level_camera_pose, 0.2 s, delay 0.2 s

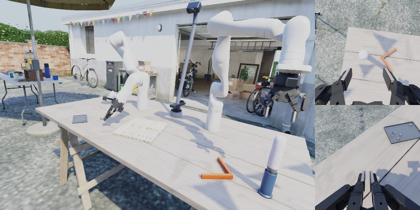R -310 393 1020, -59 80 -13, -18 2 98, 10. L 441 169 556, -17 94 -30, -87 0 49, 71. Camera 466, 2 27 96, 100 -6 0
R423598505441580487482502598010 L610542389483594470413500549071

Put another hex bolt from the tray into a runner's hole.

R407597514460591488479504598010 L610542389484594470413500549071
